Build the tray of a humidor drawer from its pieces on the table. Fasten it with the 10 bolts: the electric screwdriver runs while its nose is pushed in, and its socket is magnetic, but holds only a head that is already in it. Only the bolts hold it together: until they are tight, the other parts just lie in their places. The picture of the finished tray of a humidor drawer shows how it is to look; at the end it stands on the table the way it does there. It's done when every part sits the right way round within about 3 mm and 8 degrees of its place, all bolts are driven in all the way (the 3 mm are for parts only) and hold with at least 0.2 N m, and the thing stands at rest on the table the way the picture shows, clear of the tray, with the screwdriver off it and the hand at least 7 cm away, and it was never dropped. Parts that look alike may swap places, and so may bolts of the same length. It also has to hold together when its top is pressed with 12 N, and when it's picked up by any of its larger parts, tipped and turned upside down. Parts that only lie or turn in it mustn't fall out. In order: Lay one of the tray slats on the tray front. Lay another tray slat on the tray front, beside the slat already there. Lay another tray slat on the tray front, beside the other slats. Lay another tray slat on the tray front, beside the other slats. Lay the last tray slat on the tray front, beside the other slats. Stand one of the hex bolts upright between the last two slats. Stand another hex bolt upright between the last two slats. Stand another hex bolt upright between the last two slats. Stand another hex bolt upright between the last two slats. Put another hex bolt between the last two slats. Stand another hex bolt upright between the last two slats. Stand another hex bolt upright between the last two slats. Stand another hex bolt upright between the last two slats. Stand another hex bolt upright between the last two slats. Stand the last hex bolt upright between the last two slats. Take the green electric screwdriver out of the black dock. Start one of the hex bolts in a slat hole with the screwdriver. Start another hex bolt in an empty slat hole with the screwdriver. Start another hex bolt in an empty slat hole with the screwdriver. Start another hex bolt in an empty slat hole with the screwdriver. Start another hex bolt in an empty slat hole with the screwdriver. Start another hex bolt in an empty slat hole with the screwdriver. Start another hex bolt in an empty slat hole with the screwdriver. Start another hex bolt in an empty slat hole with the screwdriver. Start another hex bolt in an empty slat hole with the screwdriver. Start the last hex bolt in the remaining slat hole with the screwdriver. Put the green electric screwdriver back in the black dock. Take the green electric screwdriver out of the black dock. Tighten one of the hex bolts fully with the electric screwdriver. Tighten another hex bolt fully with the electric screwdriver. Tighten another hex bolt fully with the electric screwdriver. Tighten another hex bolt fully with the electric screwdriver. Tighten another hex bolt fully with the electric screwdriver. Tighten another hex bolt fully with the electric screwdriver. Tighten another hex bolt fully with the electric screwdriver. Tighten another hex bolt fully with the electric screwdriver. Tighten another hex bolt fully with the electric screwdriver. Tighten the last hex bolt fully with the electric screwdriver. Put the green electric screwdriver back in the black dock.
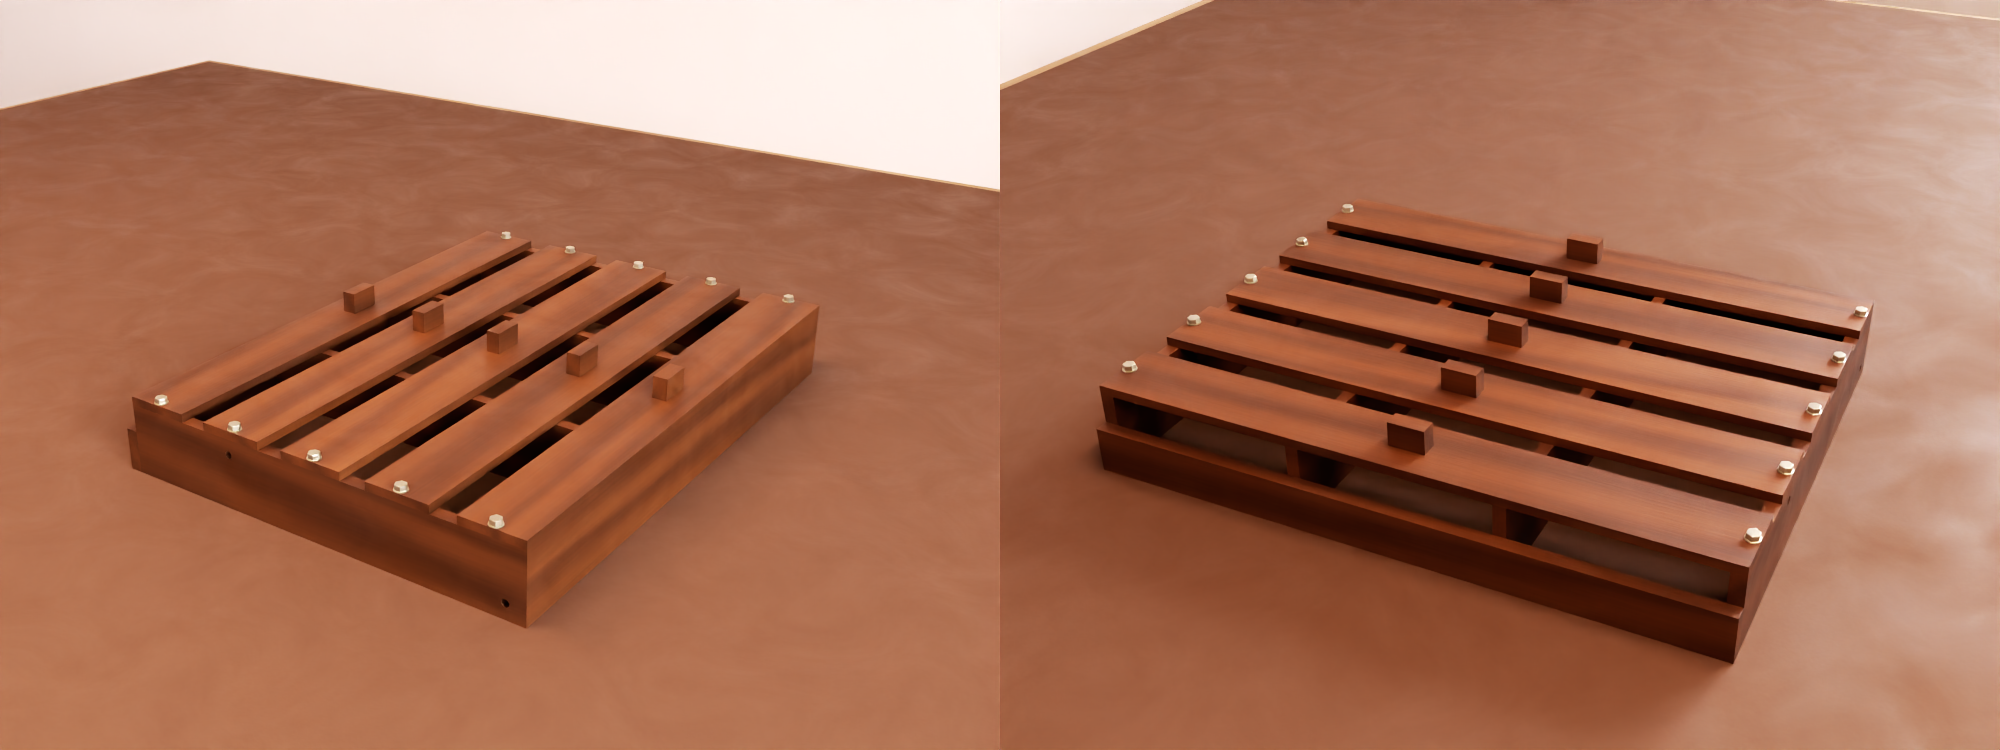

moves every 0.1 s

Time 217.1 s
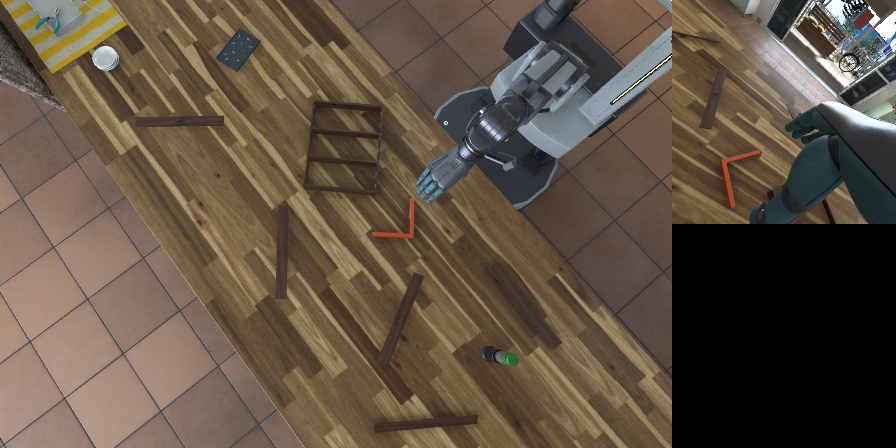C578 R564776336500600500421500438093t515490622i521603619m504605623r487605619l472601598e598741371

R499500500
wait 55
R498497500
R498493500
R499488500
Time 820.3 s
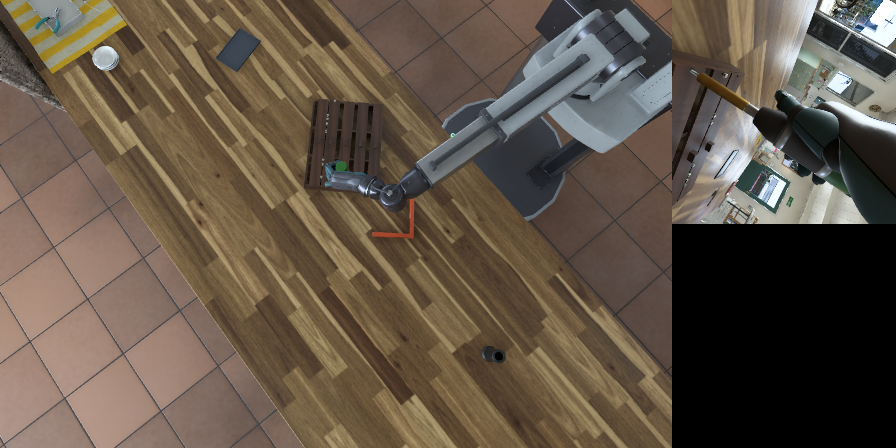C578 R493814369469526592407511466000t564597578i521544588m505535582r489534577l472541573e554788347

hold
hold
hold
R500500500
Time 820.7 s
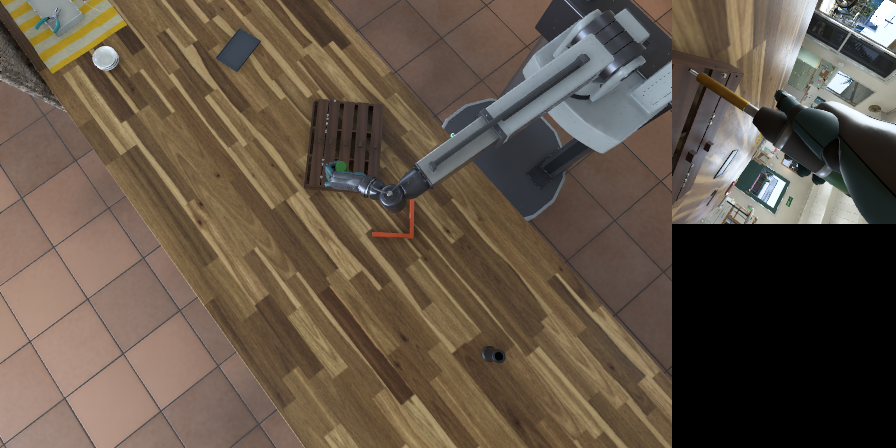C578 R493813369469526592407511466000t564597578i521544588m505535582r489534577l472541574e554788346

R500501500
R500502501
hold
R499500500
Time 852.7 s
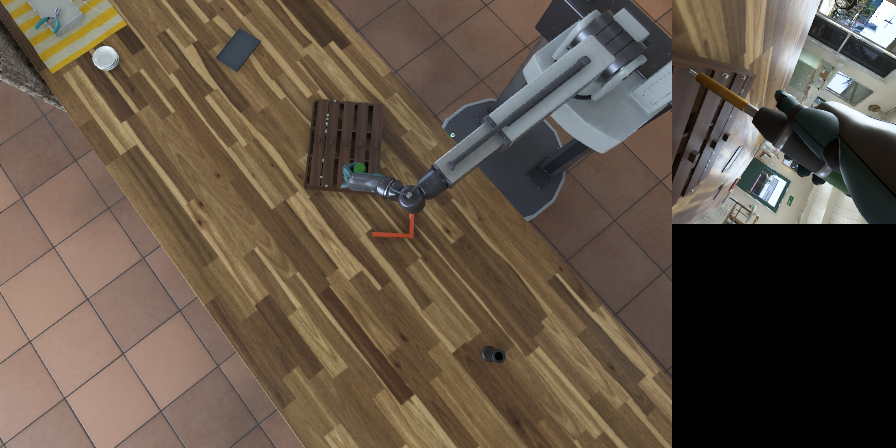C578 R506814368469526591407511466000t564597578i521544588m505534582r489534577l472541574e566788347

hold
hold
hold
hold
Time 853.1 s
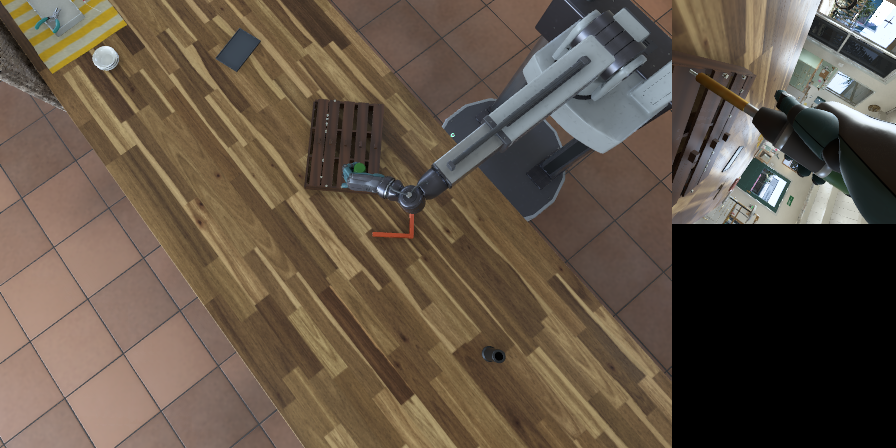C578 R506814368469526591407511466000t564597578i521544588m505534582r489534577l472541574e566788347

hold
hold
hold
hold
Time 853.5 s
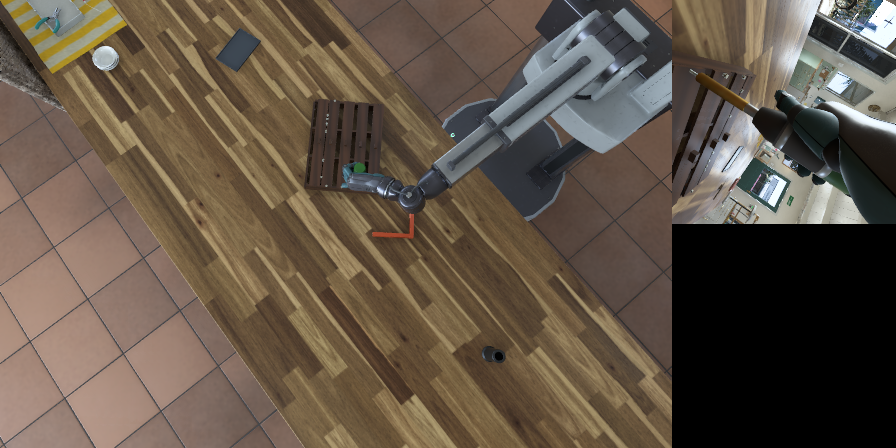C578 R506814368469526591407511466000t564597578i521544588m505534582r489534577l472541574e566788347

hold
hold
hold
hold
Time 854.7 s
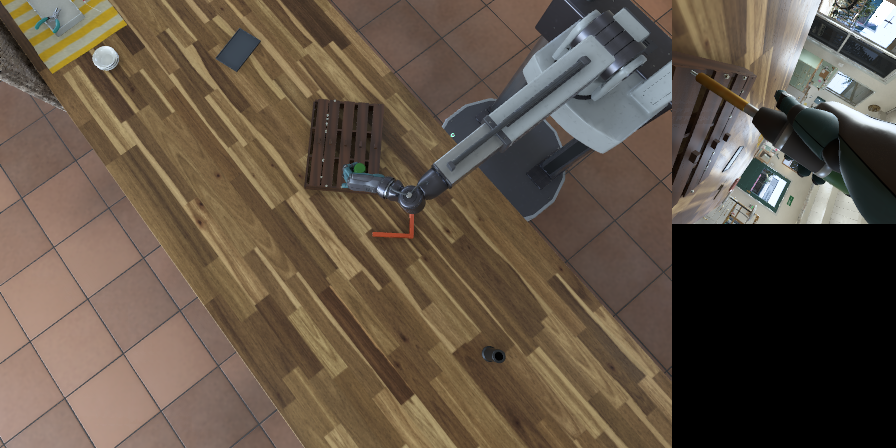C578 R506814368469526591407511466000t564597578i521544588m505534582r489534577l472541574e566788347

hold
hold
hold
hold
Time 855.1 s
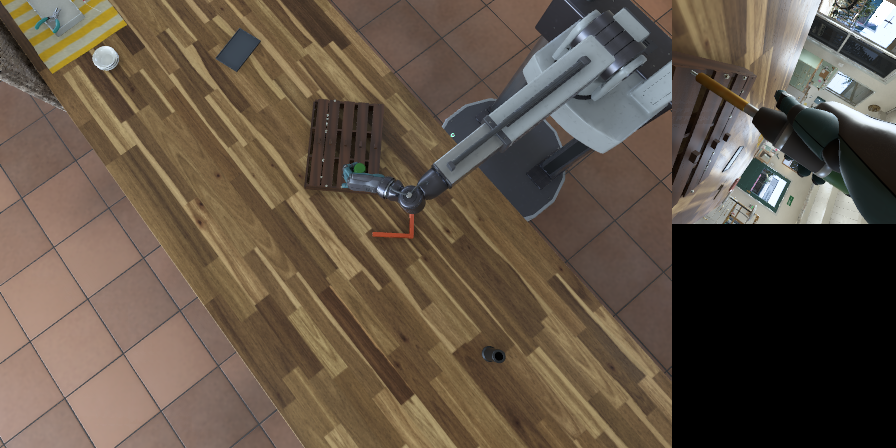C578 R506814368469526591407511466000t564597578i521544588m505534582r489534577l472541574e566788347

R498500500
hold
R499501500
R499502500
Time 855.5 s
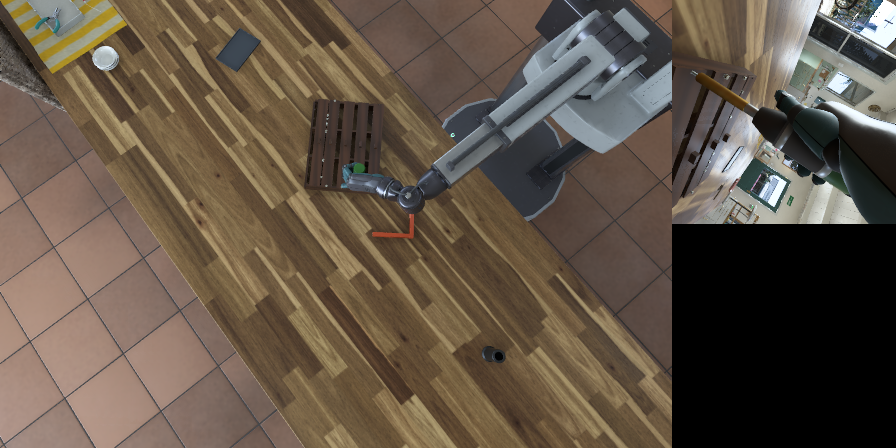C578 R506815368469526591407511466000t564597578i521544588m505534582r489534577l472541574e566789346

R499502499
R500502500
R500501500
hold
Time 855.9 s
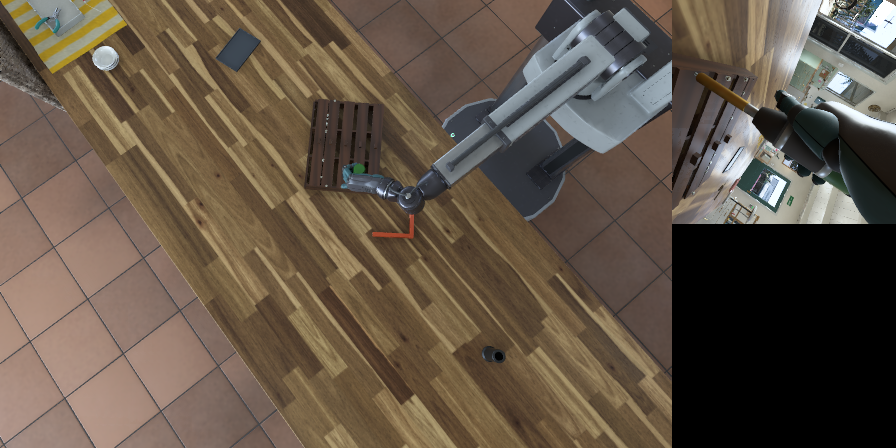C578 R506815367469527591407511466000t564597578i521544588m505534582r489534577l472541574e566789346

hold
hold
hold
hold
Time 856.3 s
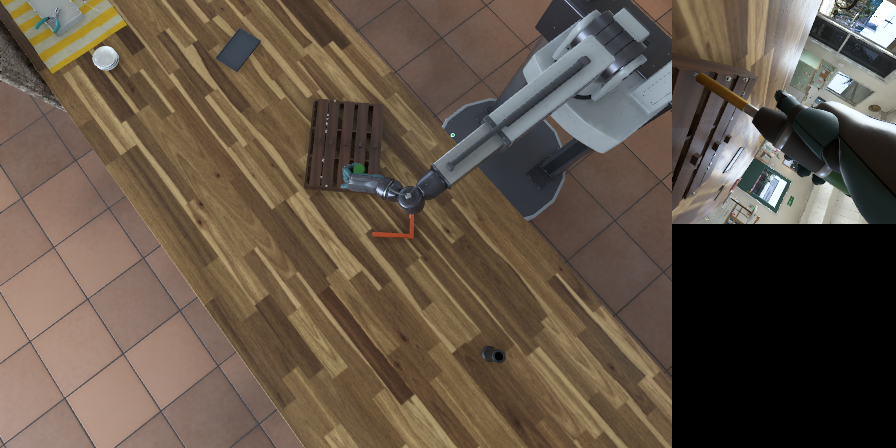C578 R506815367469527591407511466000t564597578i521544588m505534582r489534577l472541574e566789346

hold
hold
hold
hold
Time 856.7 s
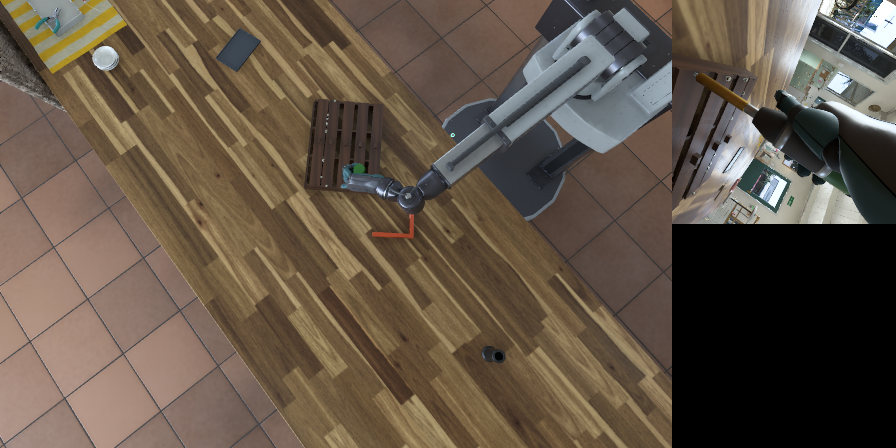C578 R506815367469527591407511466000t564597578i521544588m505534582r489534577l472541574e566789346

hold
hold
hold
hold
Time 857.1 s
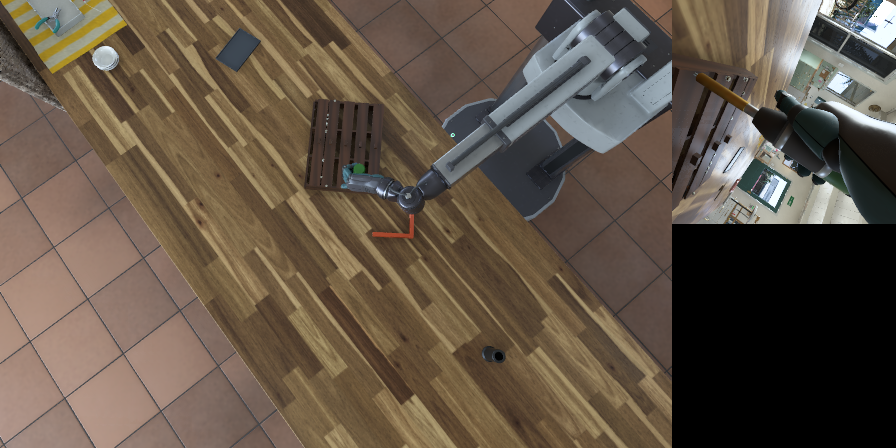C578 R506815367469527591407511466000t564597578i521544588m505534582r489534577l472541574e566789346

hold
hold
hold
hold
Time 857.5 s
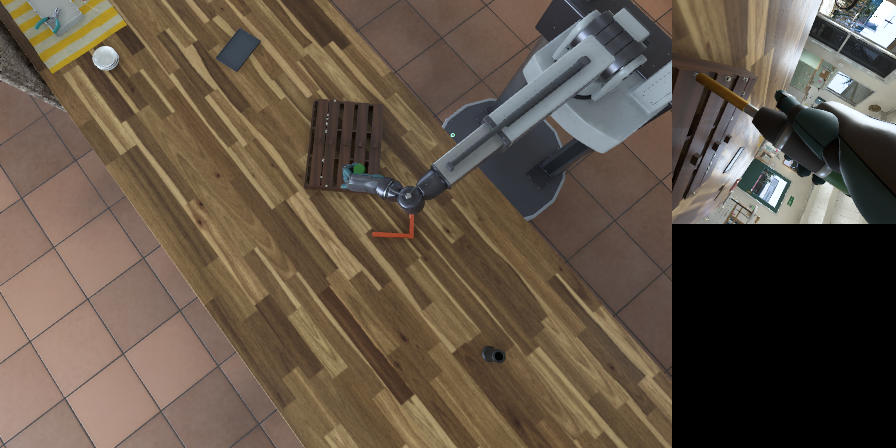C578 R506815367469527591407511466000t564597578i521544588m505534582r489534577l472541574e566789346

hold
hold
hold
R499501500
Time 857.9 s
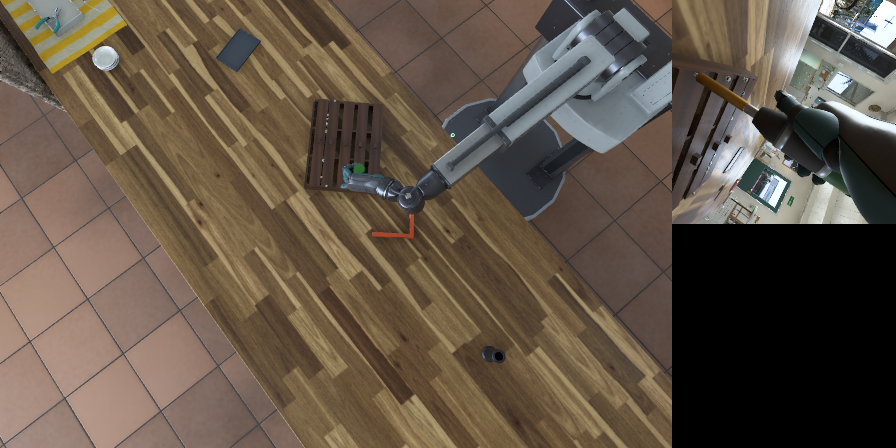C578 R506815367469527591407511466000t564597578i521544588m505534582r489534577l472541574e566789346

R498503501
R498505502
R498505502
hold
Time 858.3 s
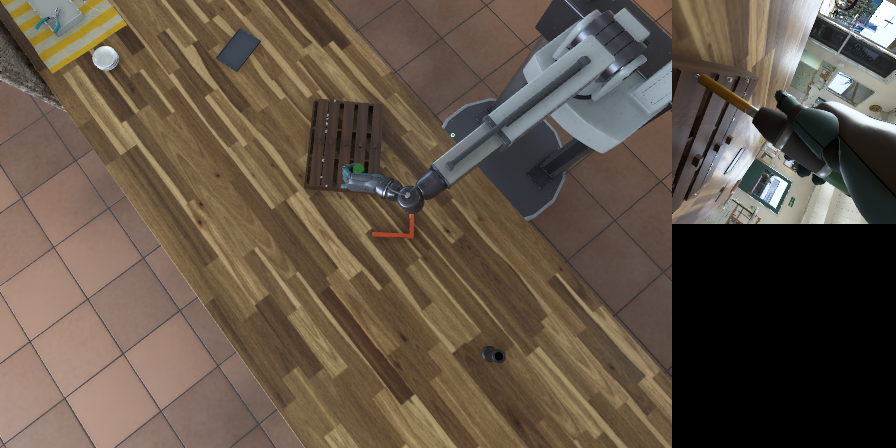C578 R506816368469528591407511465000t564597578i521544587m505534582r489534577l472541574e565790347

R498504501
hold
R498503501
R498503500
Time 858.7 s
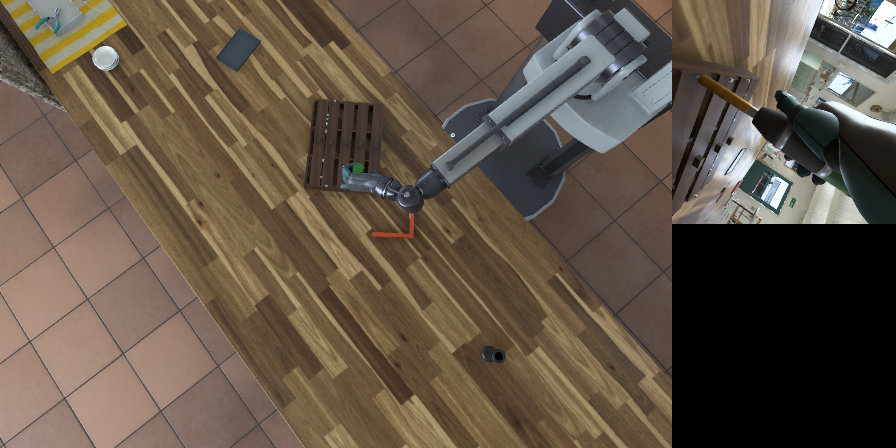C578 R505817368469528591407511465000t564597578i521544587m505534582r489534577l472541574e565790347

R499503499
R500502500
hold
R500503501
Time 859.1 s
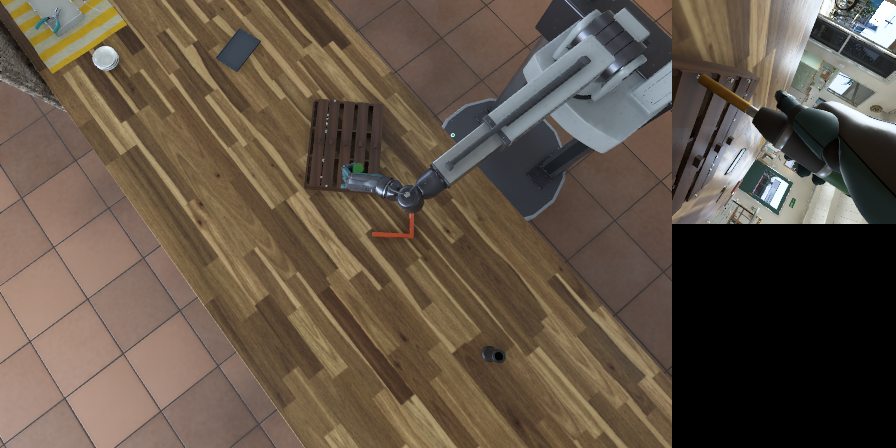C578 R506817368469528591407511465000t564597578i521544588m505534582r489534577l472541574e565790347

hold
hold
R498502500
hold
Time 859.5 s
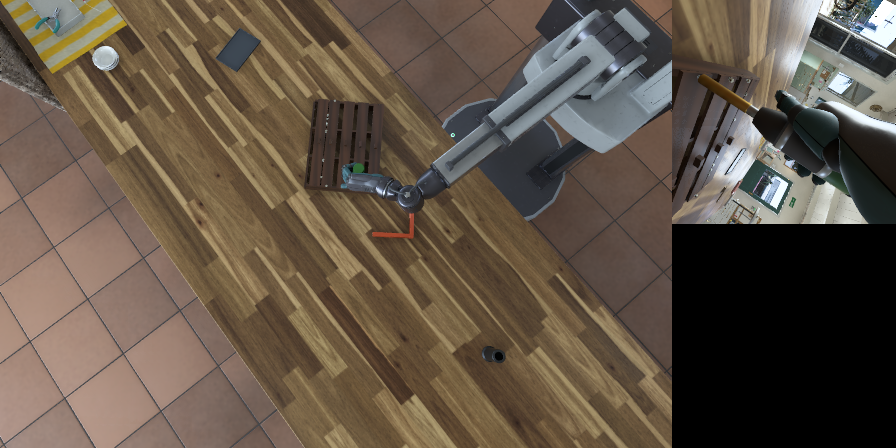C578 R506817368469528591407511465000t564597578i521544588m505534582r489534577l472541574e565790347

hold
hold
hold
R499501500
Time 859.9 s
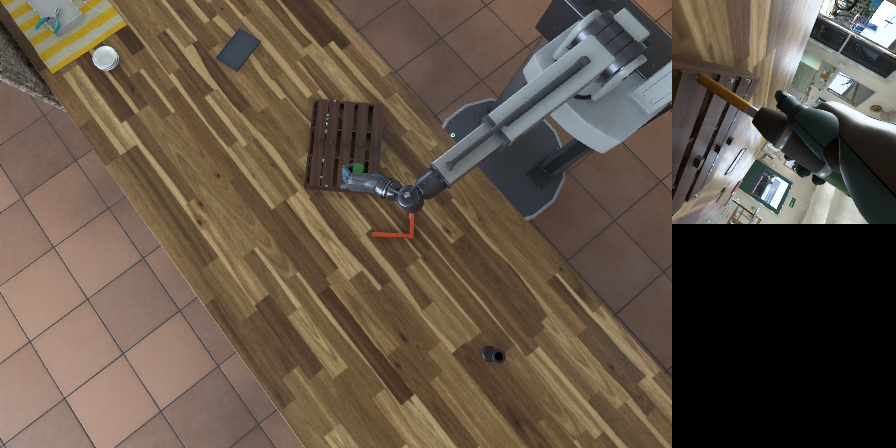C578 R505817368469528591407511465000t564597578i521544587m505534582r489534577l472541574e565790347

R500500500
R500499500
R500498499
hold
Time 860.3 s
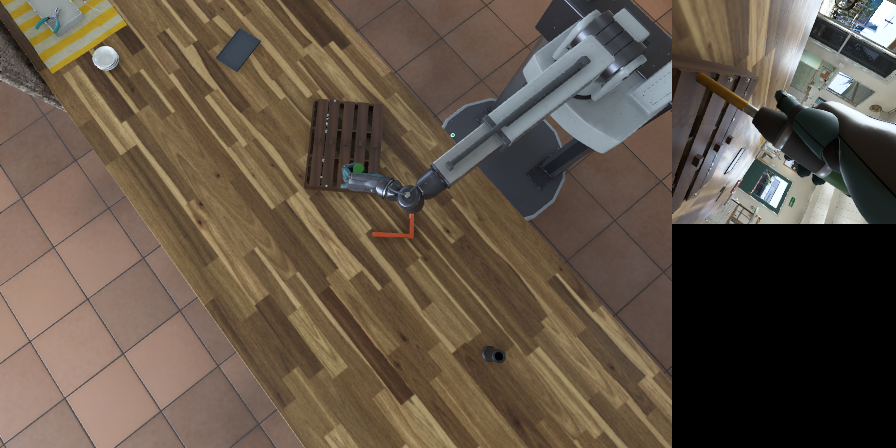C578 R506816368469527591407511465000t564597578i521544588m505534582r489534577l472541574e566790347

R500499500
hold
hold
hold
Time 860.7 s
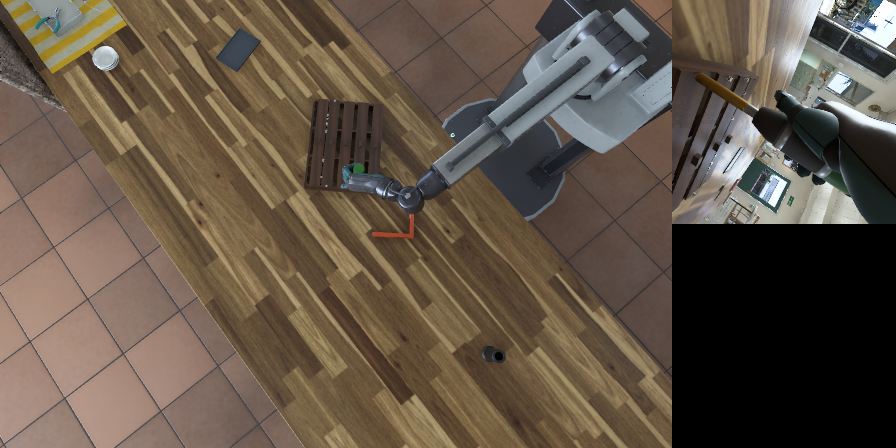C578 R506816368469527591407511466000t564597578i521544587m505534582r489534577l472541574e566790347

hold
hold
hold
hold
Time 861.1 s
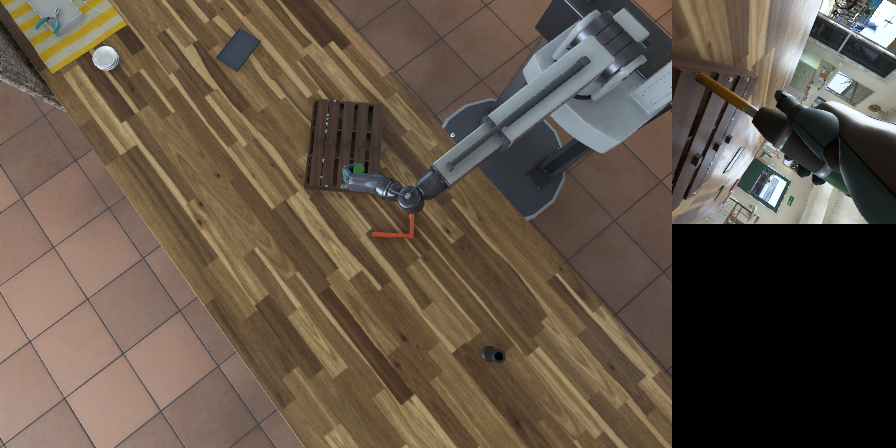C578 R506816368469527591407511466000t564597578i521544587m505534582r489534577l472541574e566790347

hold
hold
hold
hold
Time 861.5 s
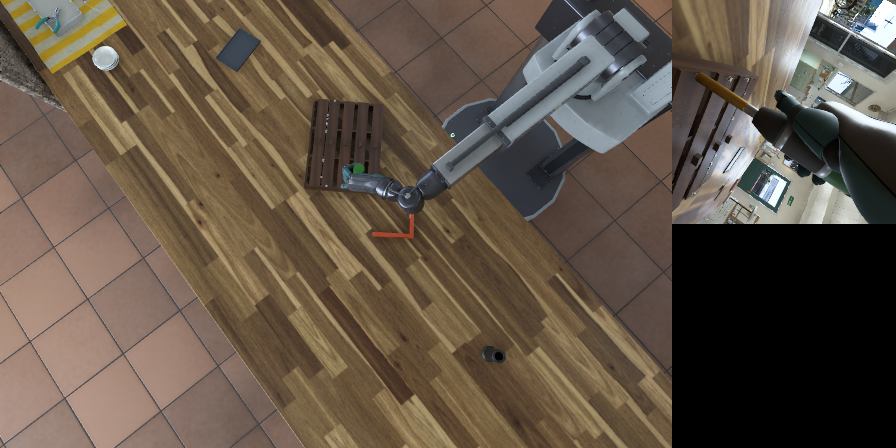C578 R506816368469527591407511466000t564597578i521544587m505534582r489534577l472541574e566790347

hold
hold
hold
hold
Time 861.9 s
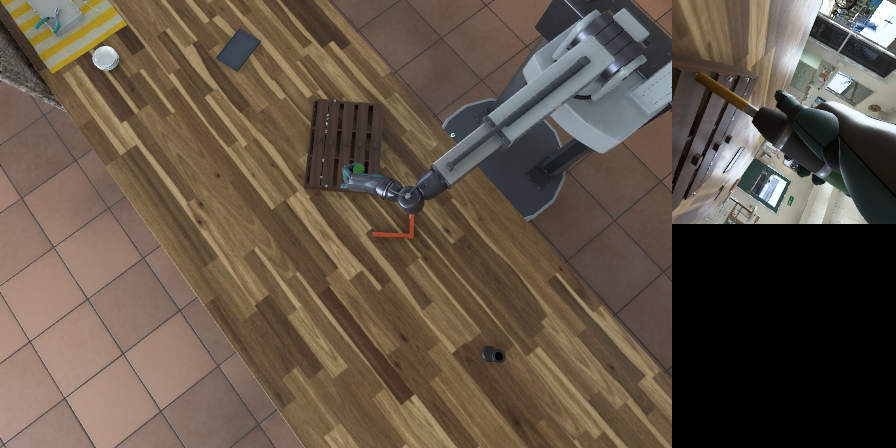C578 R506816368469527591407511466000t564597578i521544587m505534582r489534577l472541574e566790347

hold
hold
hold
hold
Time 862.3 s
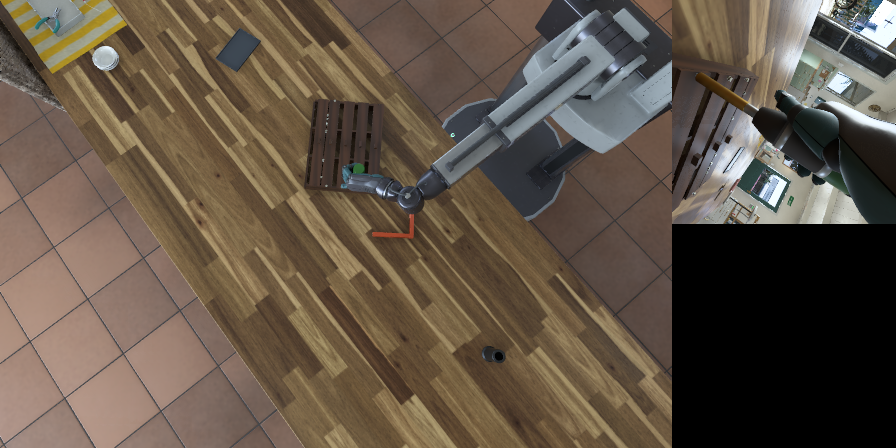C578 R506816368469527591407511466000t564597578i521544587m505534582r489534577l472541574e566790347

hold
hold
R501500502498499501500
R503500505496499503500
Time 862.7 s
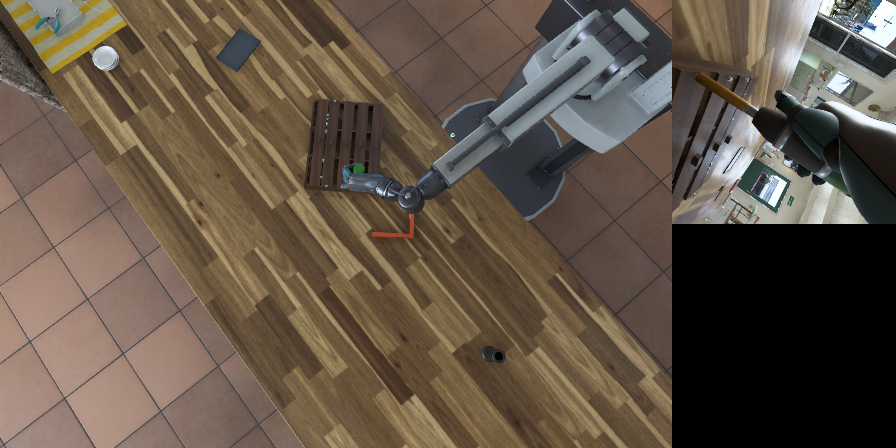C578 R506816368469527591407510465000t564597578i521544587m505534582r489534577l472541574e566790347

R506501508493500506500
R509502510491501508500
R510503511489500509500
R510504511489500510500
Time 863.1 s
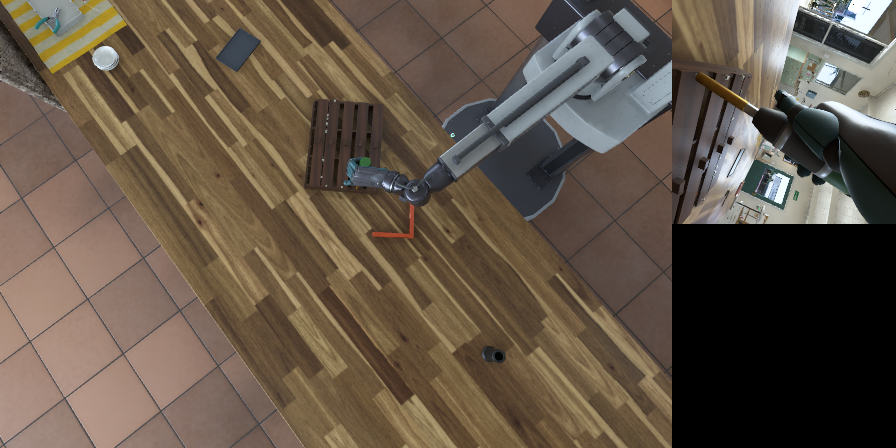C578 R509817372466535587406495465000t564597578i521544587m505534582r489534577l472541574e572791353

R510505511489500510500
R510505511489500509500
R508505509490500508500
R506504507492500507500
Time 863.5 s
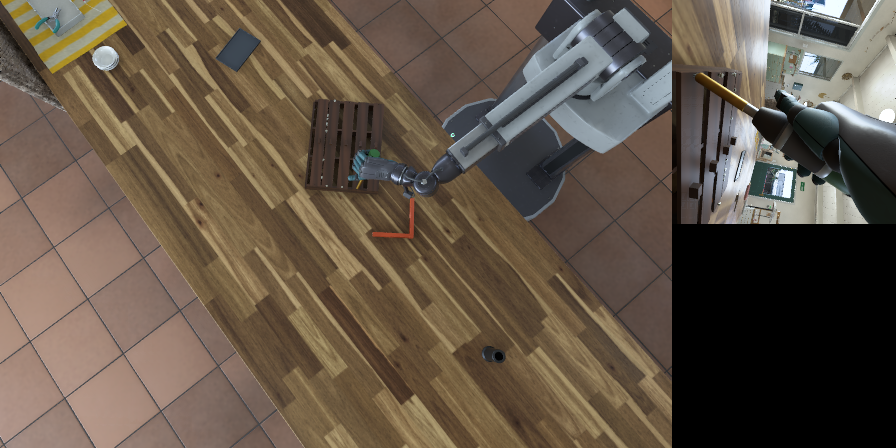C578 R513820376460543581408477467000t564597578i521544587m505534582r489534577l472541574e578794359

R503501505495500504500
R501497503
R499495501500500499500
R497495498502500497500
